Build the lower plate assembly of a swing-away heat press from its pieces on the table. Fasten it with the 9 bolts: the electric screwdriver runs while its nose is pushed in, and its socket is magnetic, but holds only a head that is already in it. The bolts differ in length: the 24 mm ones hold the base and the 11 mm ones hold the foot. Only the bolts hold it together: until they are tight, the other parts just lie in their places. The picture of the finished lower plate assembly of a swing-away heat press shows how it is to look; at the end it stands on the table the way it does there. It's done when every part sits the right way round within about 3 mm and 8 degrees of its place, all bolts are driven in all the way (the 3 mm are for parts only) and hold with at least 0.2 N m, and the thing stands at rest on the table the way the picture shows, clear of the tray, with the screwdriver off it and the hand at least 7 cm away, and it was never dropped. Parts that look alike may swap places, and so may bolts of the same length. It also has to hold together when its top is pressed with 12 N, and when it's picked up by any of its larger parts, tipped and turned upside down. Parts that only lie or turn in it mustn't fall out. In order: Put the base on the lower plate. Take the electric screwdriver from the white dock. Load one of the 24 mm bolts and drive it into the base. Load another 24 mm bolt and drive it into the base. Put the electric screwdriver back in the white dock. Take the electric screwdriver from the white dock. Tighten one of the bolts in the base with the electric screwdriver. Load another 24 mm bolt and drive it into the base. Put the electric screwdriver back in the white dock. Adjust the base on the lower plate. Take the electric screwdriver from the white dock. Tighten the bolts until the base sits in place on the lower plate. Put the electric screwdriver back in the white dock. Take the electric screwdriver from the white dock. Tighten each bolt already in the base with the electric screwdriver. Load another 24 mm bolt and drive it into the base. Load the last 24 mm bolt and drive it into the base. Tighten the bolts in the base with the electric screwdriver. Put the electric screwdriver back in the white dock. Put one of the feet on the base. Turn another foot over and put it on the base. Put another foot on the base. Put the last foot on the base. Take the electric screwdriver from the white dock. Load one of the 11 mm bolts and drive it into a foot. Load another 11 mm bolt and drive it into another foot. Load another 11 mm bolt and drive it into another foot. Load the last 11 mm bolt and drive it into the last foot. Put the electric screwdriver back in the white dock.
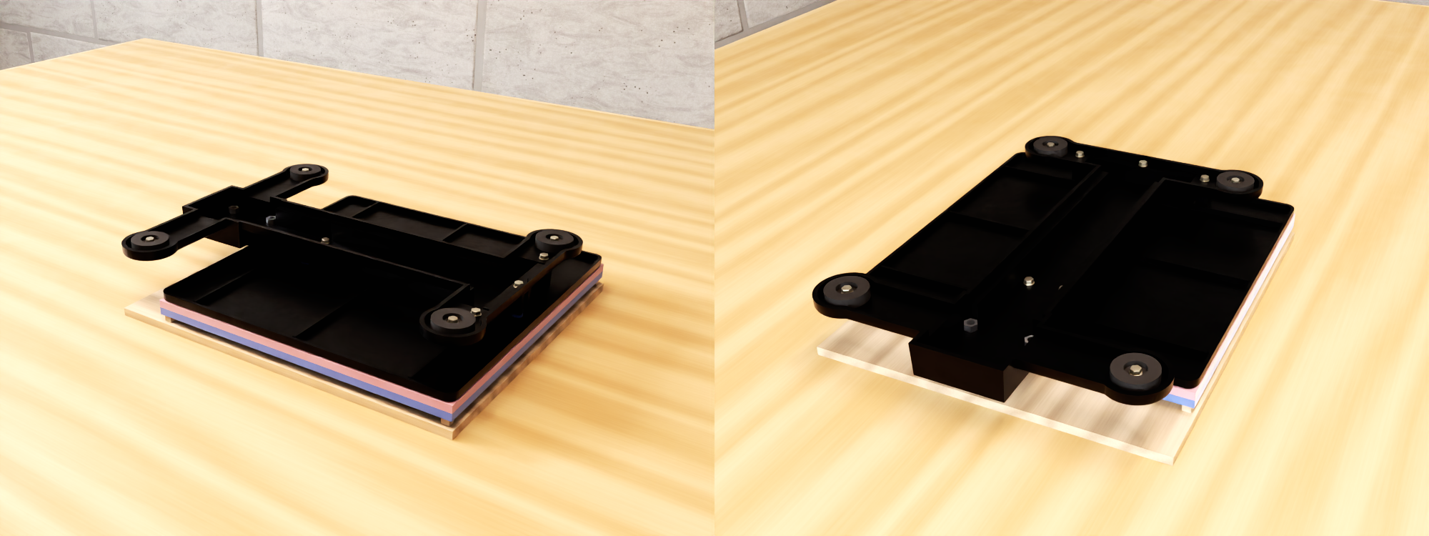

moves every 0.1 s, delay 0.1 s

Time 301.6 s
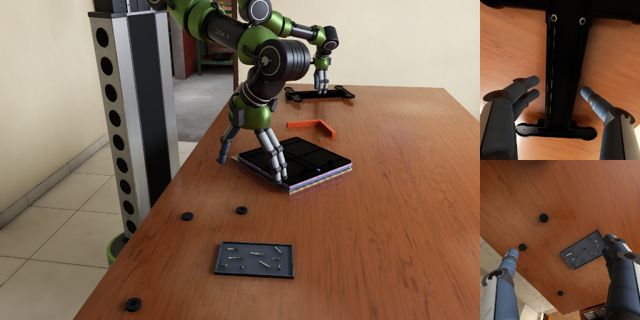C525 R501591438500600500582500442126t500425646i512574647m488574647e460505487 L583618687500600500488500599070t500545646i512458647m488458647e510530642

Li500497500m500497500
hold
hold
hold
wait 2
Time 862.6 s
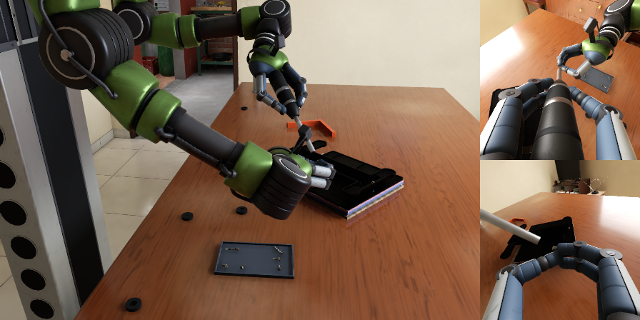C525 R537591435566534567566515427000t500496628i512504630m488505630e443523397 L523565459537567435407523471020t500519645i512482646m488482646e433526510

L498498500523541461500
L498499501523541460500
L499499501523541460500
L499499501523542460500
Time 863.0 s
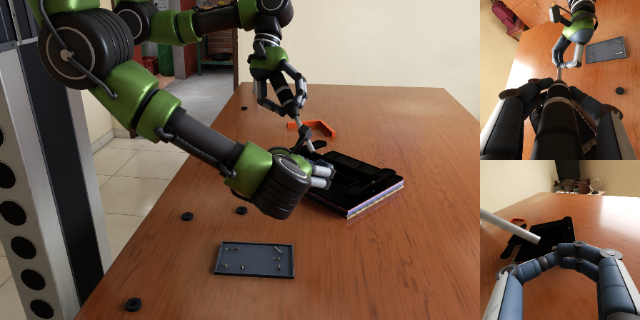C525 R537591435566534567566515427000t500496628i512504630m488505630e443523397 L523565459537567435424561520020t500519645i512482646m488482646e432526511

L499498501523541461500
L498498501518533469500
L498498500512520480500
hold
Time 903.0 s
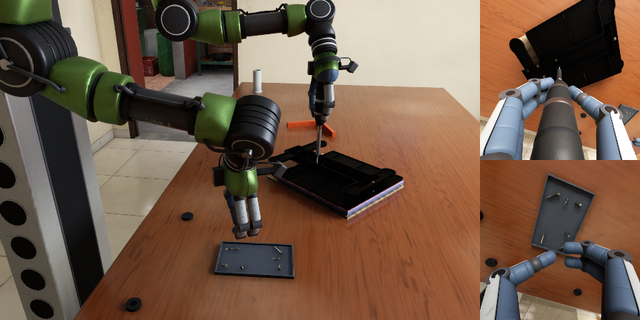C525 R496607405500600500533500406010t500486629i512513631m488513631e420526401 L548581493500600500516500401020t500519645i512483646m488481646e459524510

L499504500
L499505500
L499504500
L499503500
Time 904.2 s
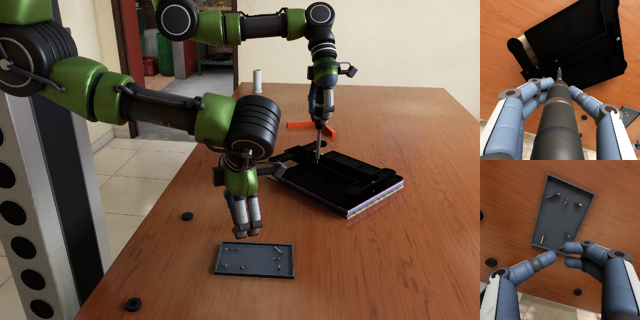C525 R496607405500600500533500406010t500486629i512513631m488513631e420526401 L548584493500600500516500401020t500519645i512483646m488481646e459524510

L500499499
hold
L500499501
L499499501
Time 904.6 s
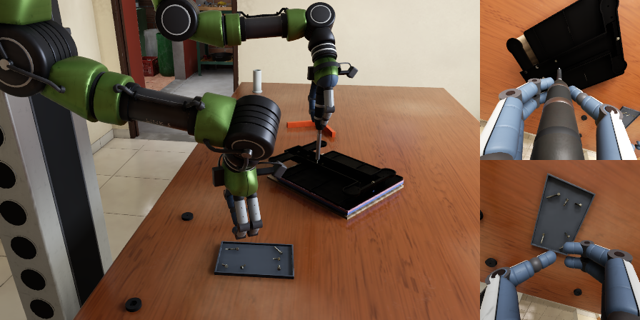C525 R496607405500600500533500406010t500486629i512513631m488513631e420526401 L548585493500600500516500401020t500519645i512483646m488481646e459524510

L498499501
hold
L498499499
hold
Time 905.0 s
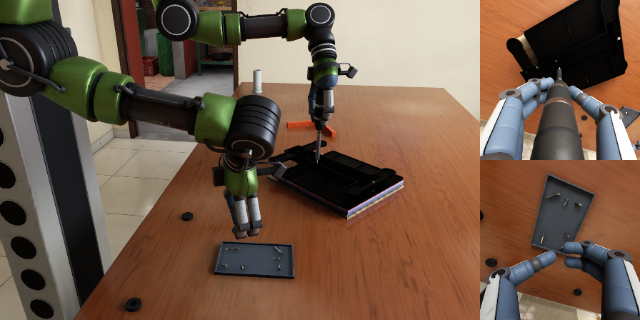C525 R496607405500600500533500406010t500486629i512513631m488513631e420526401 L548585494500600500516500401020t500519645i512483646m488482646e459524510

L500498499
L500498500
L500498501
L499499501
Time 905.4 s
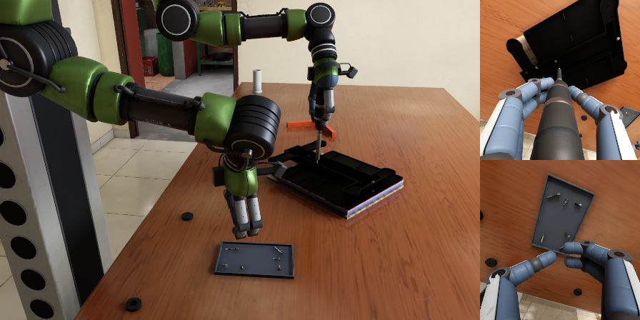C525 R496607405500600500533500406010t500486629i512513631m488513631e420526401 L548585493500600500516500401020t500519645i512483646m488481646e459524510

L499500501
hold
L499501500
L499501500
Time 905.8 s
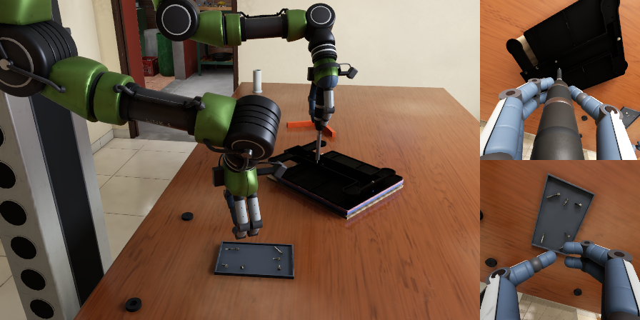C525 R496607405500600500533500406010t500486629i512513631m488513631e420526401 L548585494499600500516500401020t500519645i512483646m488481646e459524510

L499501499
L499501499
L498501499
hold
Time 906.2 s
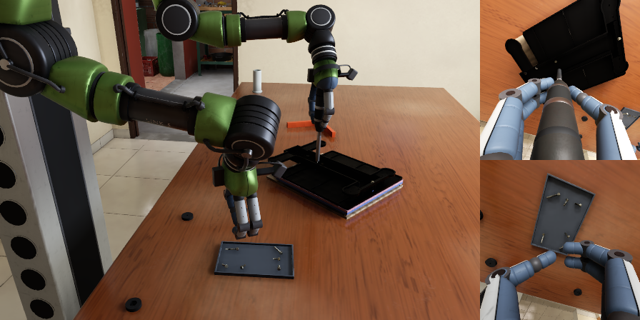C525 R496607405500600500533500406010t500486629i512513631m488513631e420526401 L548586493499600500516500401020t500519645i512483646m488481646e459524510

hold
hold
hold
hold
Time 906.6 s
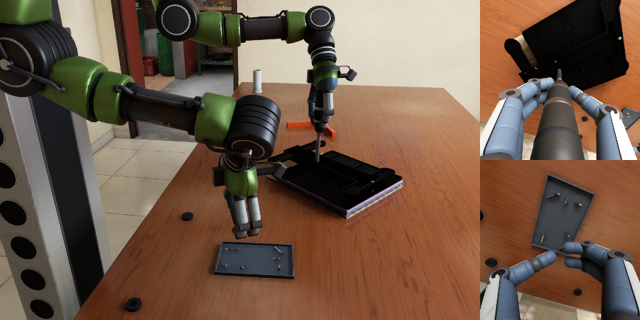C525 R496607405500600500533500406010t500486629i512513631m488513631e420526401 L548586493499600500516500401020t500519645i512483646m488481646e459524510

hold
hold
hold
hold
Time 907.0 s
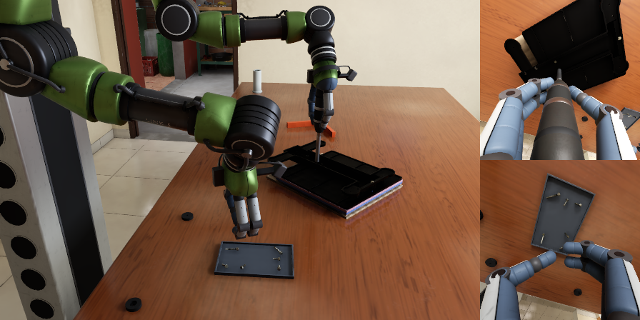C525 R496607405500600500533500406010t500486629i512513631m488513631e420526401 L548586493499600500516501401020t500519645i512483646m488481646e459524510

hold
hold
hold
hold
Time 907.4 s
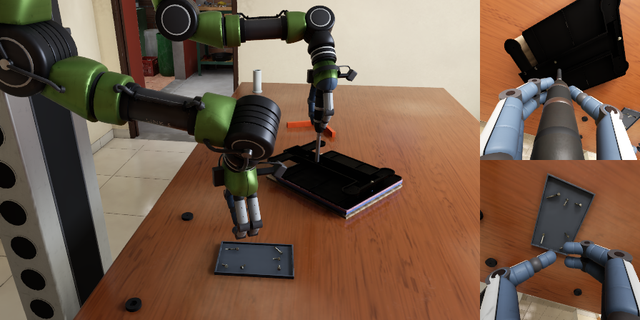C525 R496607405500600500533500406010t500486629i512513631m488513631e420526401 L548586493499600500516501401020t500519645i512483646m488481646e459524510

hold
hold
hold
hold
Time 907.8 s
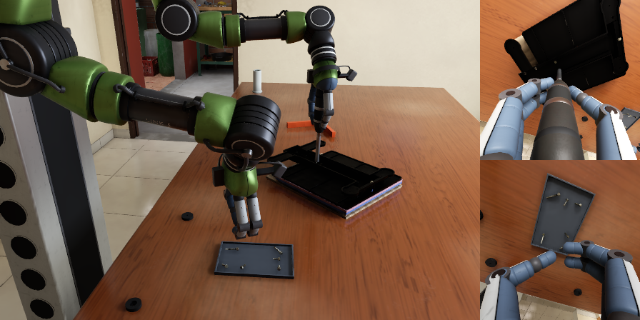C525 R496607405500600500533500406010t500486629i512513631m488513631e420526401 L548586493499600500516501401020t500519645i512483646m488481646e459524510

hold
hold
hold
hold
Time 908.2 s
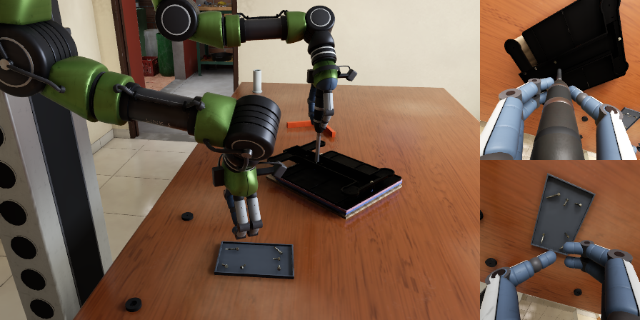C525 R496607405500600500533500406010t500486629i512513631m488513631e420526401 L548586493499600500516501401020t500519645i512483646m488481646e459524510

hold
hold
hold
hold
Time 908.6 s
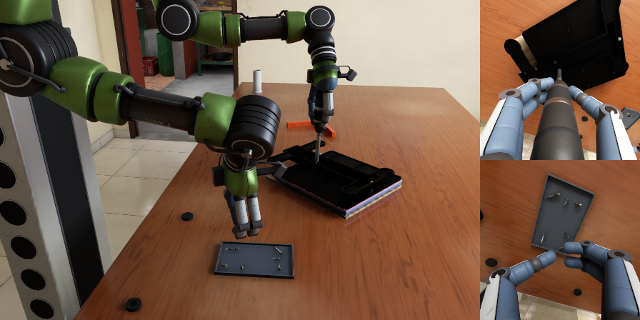C525 R496607405500600500533500406010t500486629i512513631m488513631e420526401 L548586493499600500516501401020t500519645i512483646m488481646e459524510

hold
hold
L499498500499500499500
hold
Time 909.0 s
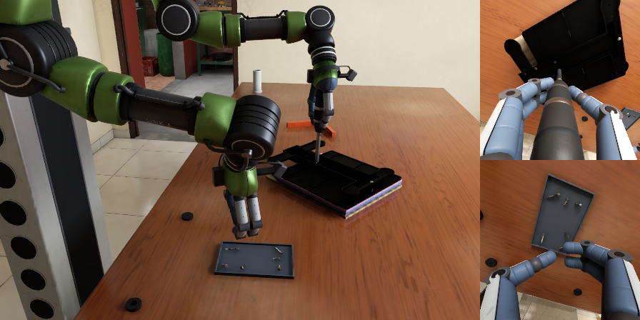C525 R496607405500600500533500406010t500486629i512513631m488513631e420526401 L548586493499600500516500401020t500519645i512483646m488481646e459524510

hold
hold
hold
hold
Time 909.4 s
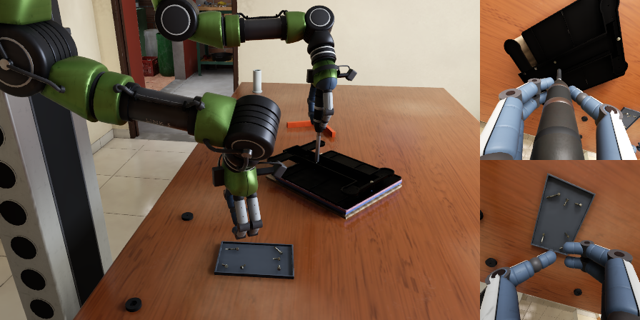C525 R496607405500600500533500406010t500486629i512513631m488513631e420526401 L548586494500600500516500401020t500519645i512483646m488481646e459524510

hold
hold
hold
hold
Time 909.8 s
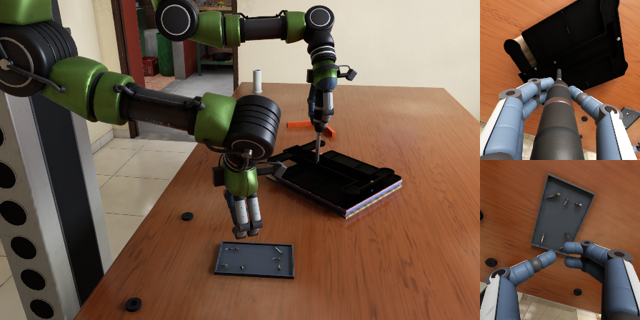C525 R496607405500600500533500406010t500486629i512513631m488513631e420526401 L548586494500600500516500401020t500519645i512483646m488481646e459524510

Lm500526488
hold
hold
hold
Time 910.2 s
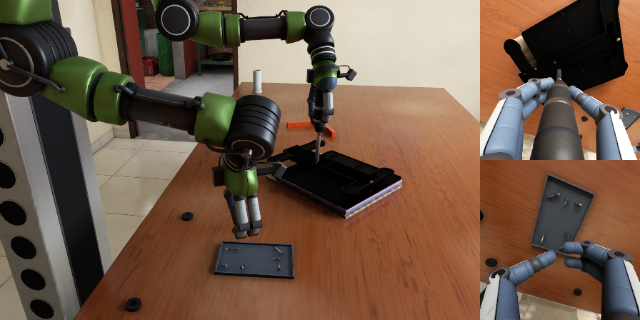C525 R496607405500600500533500406010t500486629i512513631m488513631e420526401 L548586494500600500516500401020t500519645i512483646m488481646e459524510

hold
hold
hold
hold
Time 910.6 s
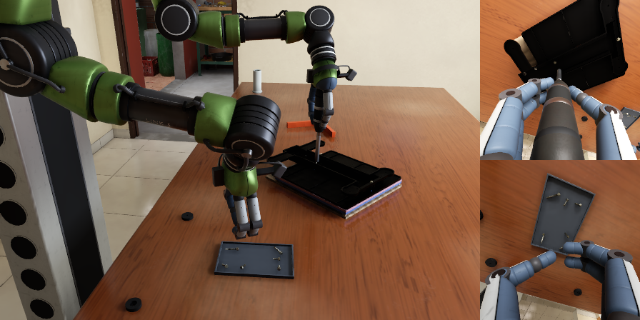C525 R496607405500600500533500406010t500486629i512513631m488513631e420526401 L548586493500600500516500401020t500519645i512483646m488481646e459524510

hold
hold
hold
hold
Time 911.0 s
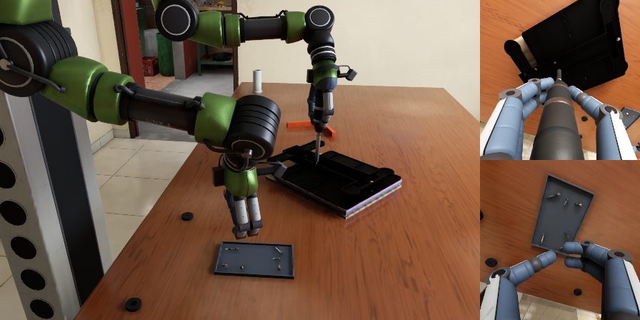C525 R496607405500600500533500406010t500486629i512513631m488513631e420526401 L548586493500600500516500401020t500519645i512483646m488481646e459524510

hold
hold
hold
hold
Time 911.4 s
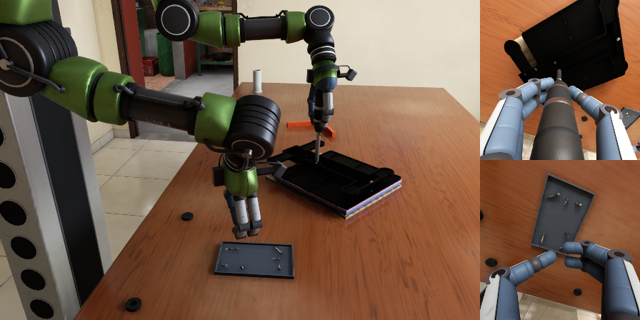C525 R496607405500600500533500406010t500486629i512513631m488513631e420526401 L548586493500600500516500401020t500519645i512483646m488481646e459524510

hold
hold
Lt500469483
hold
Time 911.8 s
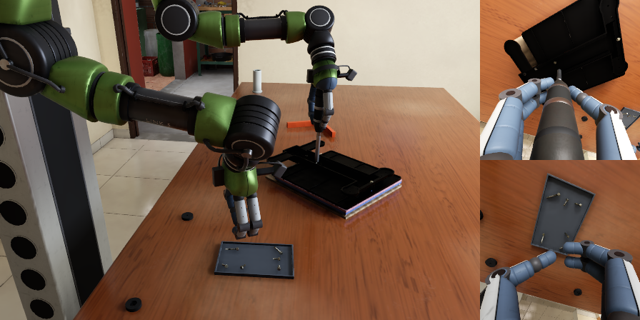C525 R496607405500600500533500406010t500486629i512513631m488513631e420526401 L548586493500600500516500401020t500519645i512483646m488481646e459524510

hold
hold
hold
hold
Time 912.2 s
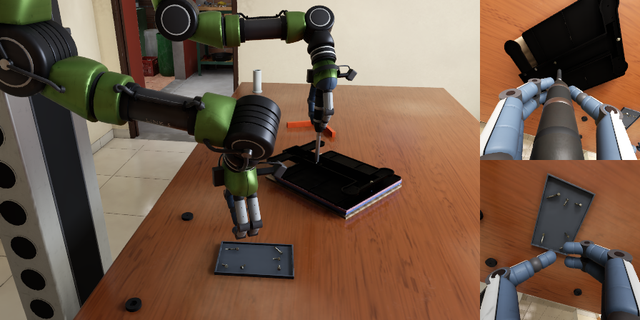C525 R496607405500600500533500406010t500486629i512513631m488513631e420526401 L548586493500600500516500401020t500519645i512483646m488481646e459524510

hold
hold
hold
hold
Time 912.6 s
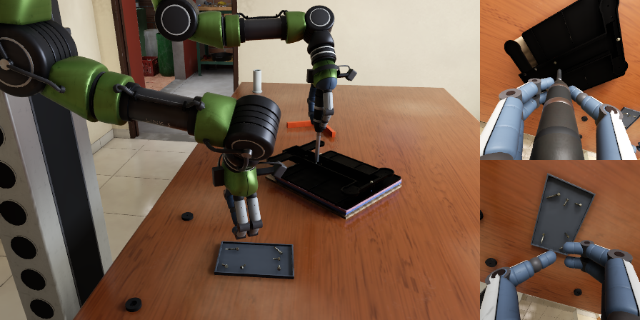C525 R496607405500600500533500406010t500486629i512513631m488513631e420526401 L548586493500600500516500401020t500519645i512483646m488481646e459524510

hold
hold
hold
hold
